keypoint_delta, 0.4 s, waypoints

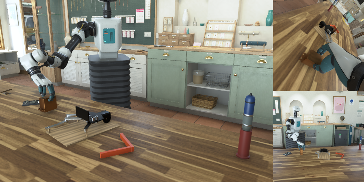R -489 389 1259, 0 100 0, 85 0 -53, 35, tips 15 22 124, 24 72 126, 7 73 126, -10 42 56, -22 42 51. Base. Camera 474, 0 27 96, 100 0 0

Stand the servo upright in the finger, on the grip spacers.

R506456496517501497482501501t502530490i498483495m499485494r500500500l500500500 B500500500
